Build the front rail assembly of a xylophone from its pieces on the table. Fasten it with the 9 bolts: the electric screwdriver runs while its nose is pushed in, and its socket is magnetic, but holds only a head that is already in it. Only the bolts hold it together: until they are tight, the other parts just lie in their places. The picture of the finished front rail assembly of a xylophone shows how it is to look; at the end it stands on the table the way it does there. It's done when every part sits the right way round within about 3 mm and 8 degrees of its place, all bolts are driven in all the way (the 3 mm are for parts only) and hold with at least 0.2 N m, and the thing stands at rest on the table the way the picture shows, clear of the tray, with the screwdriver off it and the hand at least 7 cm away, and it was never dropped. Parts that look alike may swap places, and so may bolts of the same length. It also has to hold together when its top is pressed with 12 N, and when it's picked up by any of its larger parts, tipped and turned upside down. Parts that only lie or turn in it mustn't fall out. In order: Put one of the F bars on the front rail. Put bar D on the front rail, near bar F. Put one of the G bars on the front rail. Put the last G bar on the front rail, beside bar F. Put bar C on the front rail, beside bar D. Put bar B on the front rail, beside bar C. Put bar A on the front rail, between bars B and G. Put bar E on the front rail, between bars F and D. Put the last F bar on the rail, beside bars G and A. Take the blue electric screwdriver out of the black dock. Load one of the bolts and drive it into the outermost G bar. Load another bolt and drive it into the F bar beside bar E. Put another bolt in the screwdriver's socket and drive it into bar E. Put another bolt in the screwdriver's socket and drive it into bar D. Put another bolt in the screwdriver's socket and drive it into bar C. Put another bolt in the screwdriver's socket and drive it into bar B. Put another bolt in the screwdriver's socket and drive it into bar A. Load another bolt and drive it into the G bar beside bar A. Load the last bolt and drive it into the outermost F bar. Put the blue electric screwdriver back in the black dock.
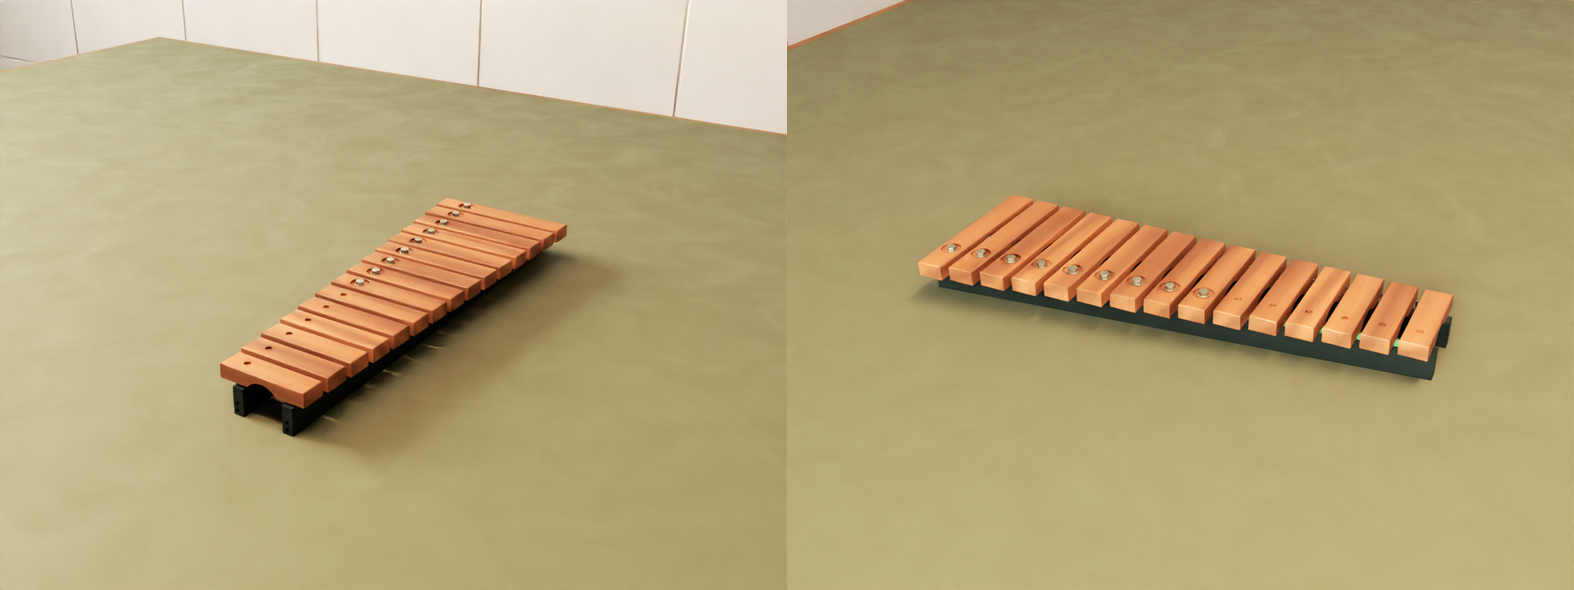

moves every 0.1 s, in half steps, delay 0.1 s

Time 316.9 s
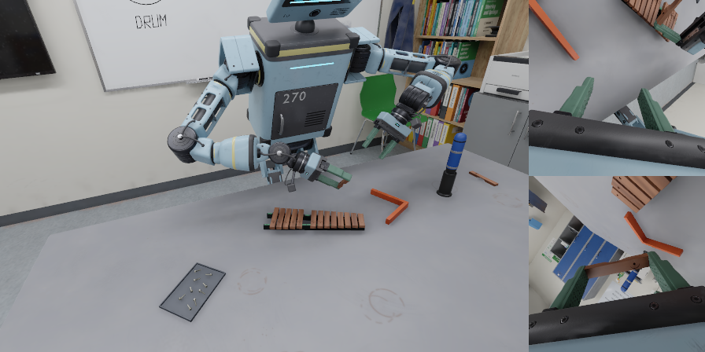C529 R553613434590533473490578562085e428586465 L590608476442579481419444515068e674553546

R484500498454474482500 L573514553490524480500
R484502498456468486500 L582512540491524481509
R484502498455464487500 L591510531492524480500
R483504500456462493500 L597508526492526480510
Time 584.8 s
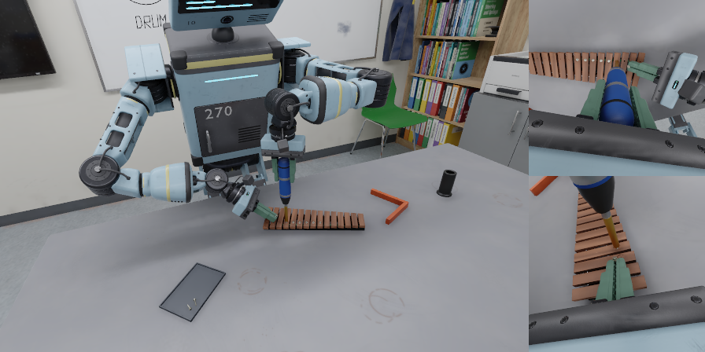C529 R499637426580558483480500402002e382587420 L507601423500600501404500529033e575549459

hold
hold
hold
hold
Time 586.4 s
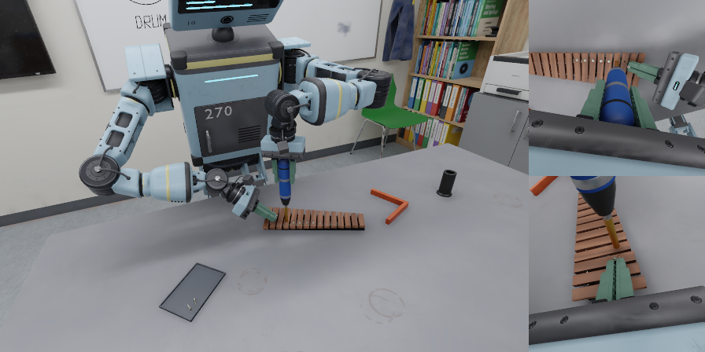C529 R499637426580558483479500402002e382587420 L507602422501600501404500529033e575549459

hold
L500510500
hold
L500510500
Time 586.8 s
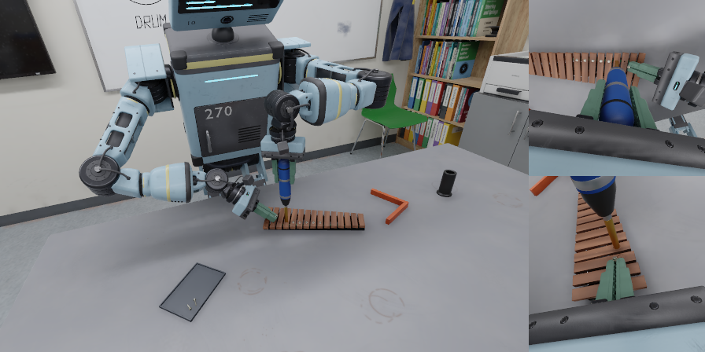C529 R499637426580558483479500402002e382587420 L507602423501600501404500529033e575549459

hold
hold
L500510500
hold
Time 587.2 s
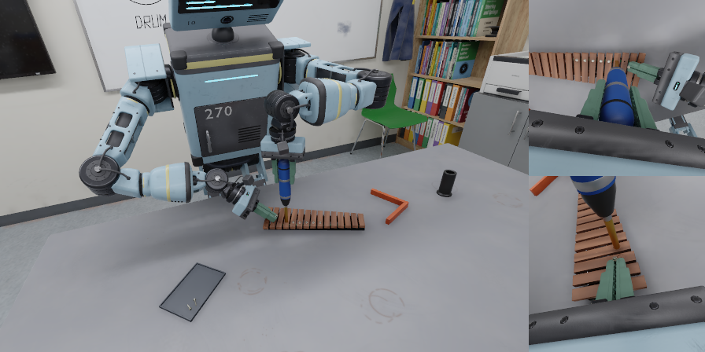C529 R499637426580558483479500402002e382587420 L507602423501600500404500529033e575549459

L501512498
hold
hold
hold
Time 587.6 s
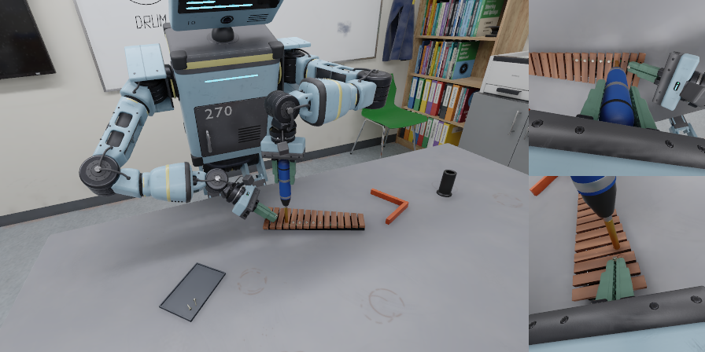C529 R499637426580558483479500402002e382587420 L507602422500600501404500529033e575549459

hold
hold
L500512500
hold
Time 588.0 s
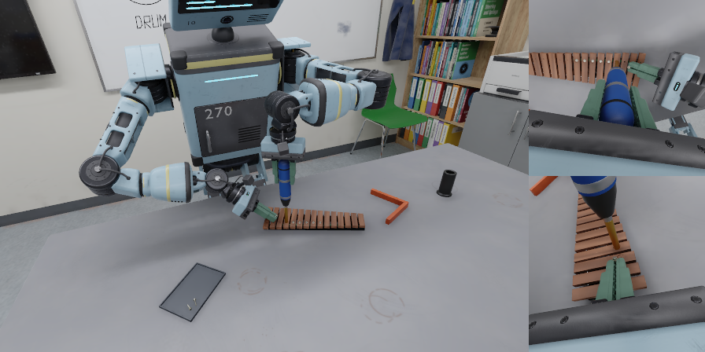C529 R499637426580558483479500402002e382587420 L507602422500600501404500529033e575549459

hold
hold
hold
hold
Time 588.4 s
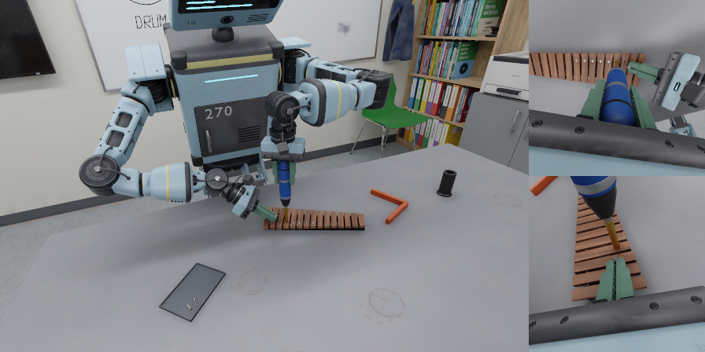C529 R499637426580558483479500402002e382587420 L507603423501600501404500529033e575550459

hold
hold
hold
hold
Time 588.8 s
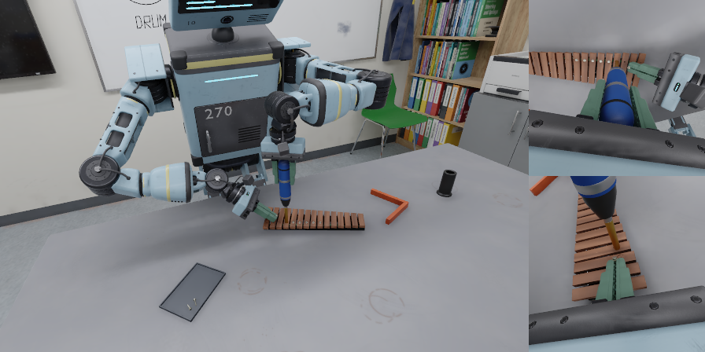C529 R499637426580558483480500402002e382587420 L507603423501600501404500528033e575550459

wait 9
L500508500
L500506500
L500500500
L500494500
L501490498
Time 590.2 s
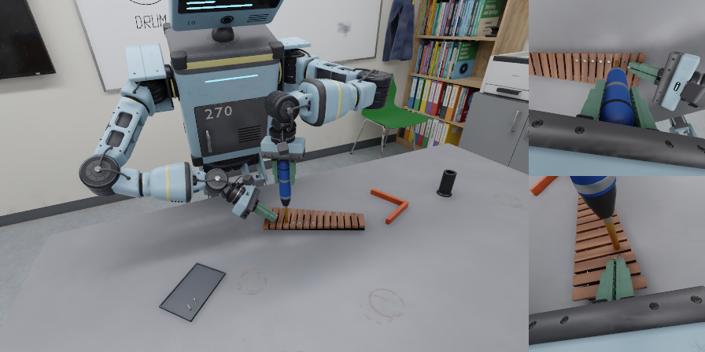C529 R499637426580558483480500402002e382587420 L507602423501600500404500529033e575549459

L501484498
L501472498
R497506500 L500462500
R497502500 L500452500
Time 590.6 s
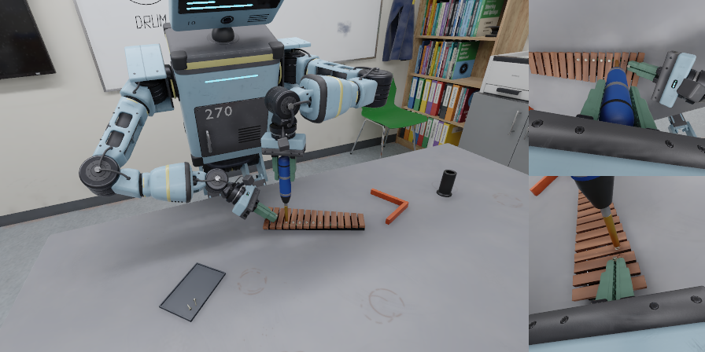C529 R499637426579558484480500402002e382587420 L507598423500600501404500529033e575547458

R494494501500500500500 L497440500
R486482502499500492500 L492440501
R479470502495500479500 L482446502e488466489
R470464503493500465500 L470456503
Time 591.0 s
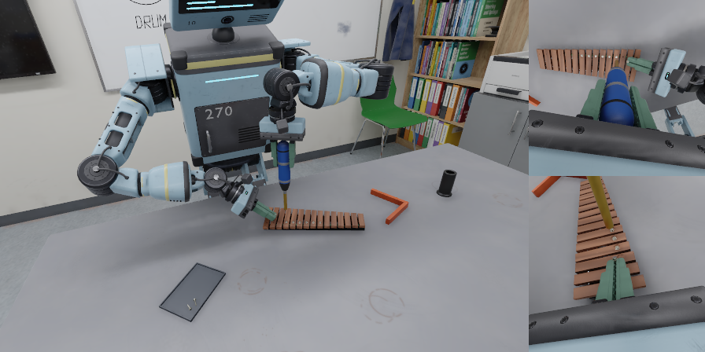C529 R497634426582555483480500402002e377588423 L506586423500600501404500529033e574540457

R466460503492500457500 L462466505
R467464501490502456500 L459476505
R474472501490502459500 L459482505
R488482499492500470500 L462484505
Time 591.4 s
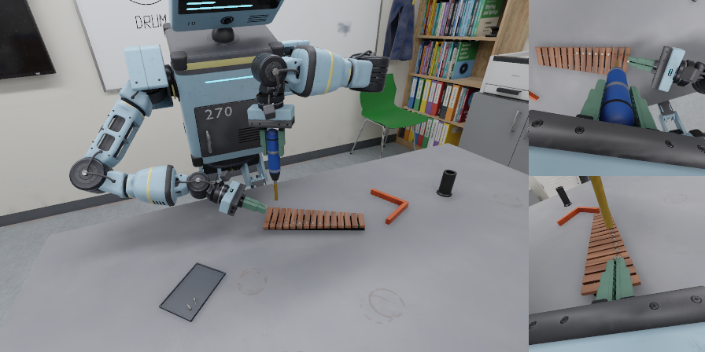C529 R491626426594527480479501402002e362598442 L498580424500600501404500529033e567537453

R500492497494500481500 L465484504
R508498496498500489500 L473488503
R511502498 L482492502
hold
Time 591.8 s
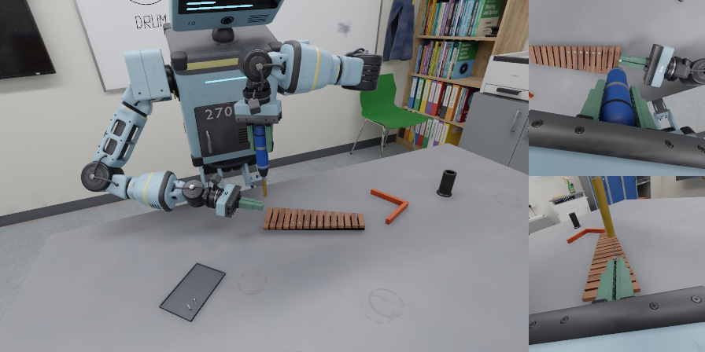C529 R491624426597514480479500402002e363603450 L491577424500600500404500529033e562535450

R503500500 L497498500
hold
hold
hold
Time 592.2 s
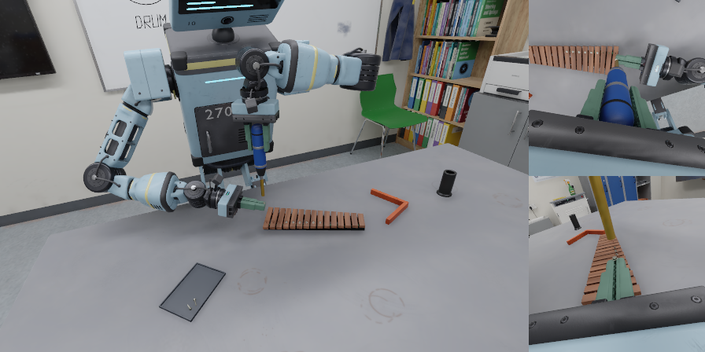C529 R492624426597514480479500402002e363603449 L491577424500600500404500529033e562535450

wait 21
L500502500
L500506500
L500514503
L502518504
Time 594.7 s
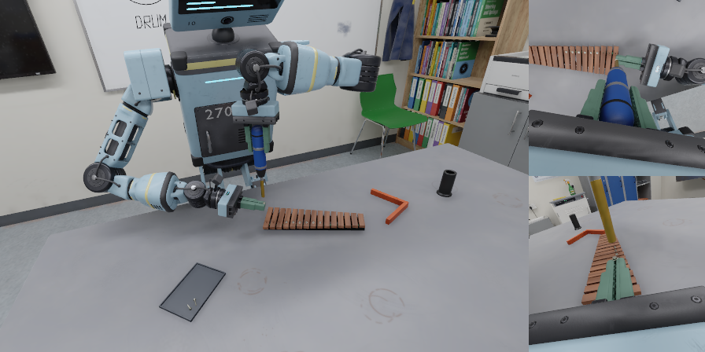C529 R492624426597514480479500402002e363603450 L491579424500600501404500529033e562536450

L502520504
L500518503
L500512503
L500506500
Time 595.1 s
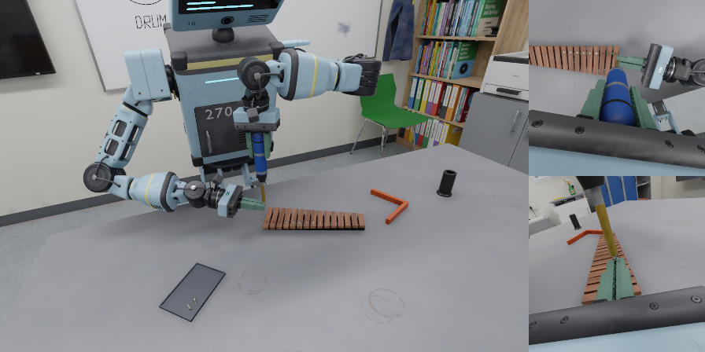C529 R492624426597514480479500402002e363603450 L491583425500600501404500529033e563539450

L500502500
L500500500
L500500500
hold
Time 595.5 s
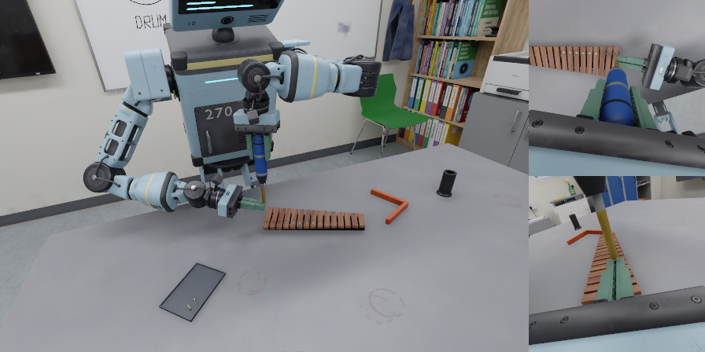C529 R492624425597514480479500402002e363603449 L491583425500600500404500529033e563539450

L500500500
L503500500
L502500501
L500500503
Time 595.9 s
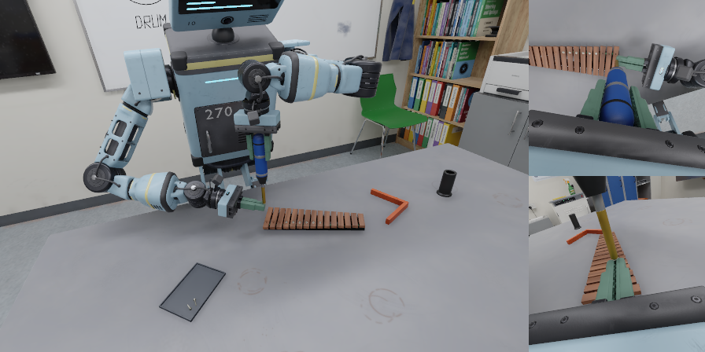C529 R492624426597514480479500402002e363603449 L491584425500600501404500529033e563539450

L498498503
L497498500
R500498500 L497500498
L498500496
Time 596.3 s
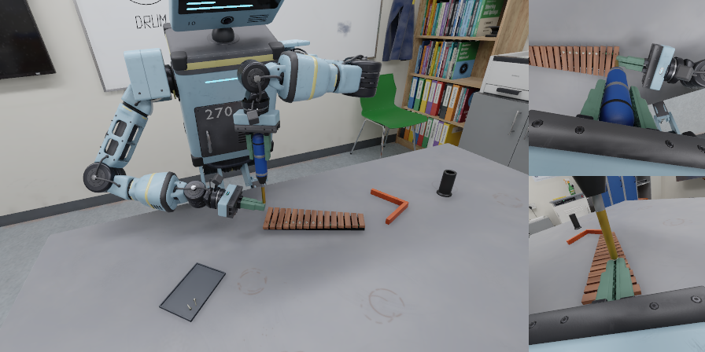C529 R492624426597514480479500402002e363603449 L491584425501600500404500529033e563539450

L500500497
L502498497
hold
L501500498
